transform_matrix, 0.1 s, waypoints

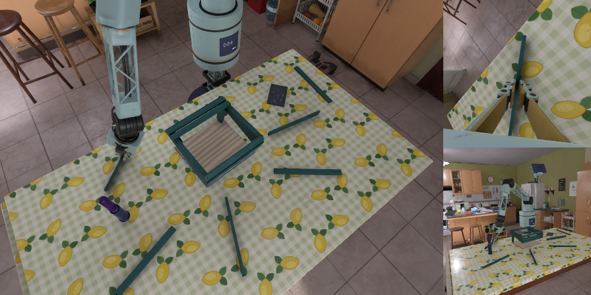R 374 -772 36, -31 -26 -92, 69 60 -40, 9. Base. Camera 1077 -705 1050, -41 28 -87, 57 82 0
matrix: -0.653 0.693 -0.305 0.374 0.758 0.598 -0.262 -0.772 0.001 -0.402 -0.916 0.036; gripper: 0.009
base: 0.000 0.000 0.000

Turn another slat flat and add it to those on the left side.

matrix: -0.652 0.638 -0.409 0.379 0.758 0.548 -0.353 -0.769 -0.001 -0.541 -0.841 0.035; gripper: 0.024
